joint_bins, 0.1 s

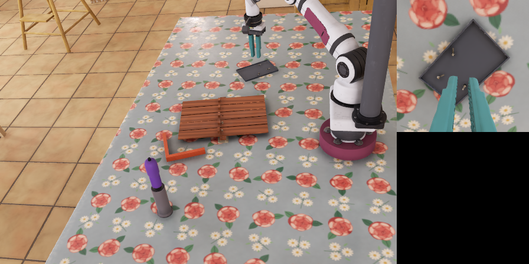R joints 51 58 59 -22 74 38, 337 -418 82, 0 -2 -100, 95 -32 0, 14. Camera 111 1071 959, 26 -73 -64, -97 -22 -14

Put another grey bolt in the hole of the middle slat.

130 126 134 130 122 94 45
